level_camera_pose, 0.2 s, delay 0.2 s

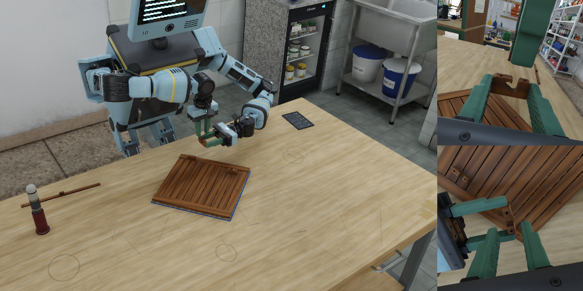R -39 929 1425, 0 100 0, -82 0 -57, 28. L -29 976 1429, -82 0 -57, -57 0 82, 43. Base. Camera 1143, 1 57 82, 100 -3 0
R490732606500600500418500443028 L493744607418500443443500582043 B500500500

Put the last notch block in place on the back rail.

R491739606 L493744607418500443443500582033
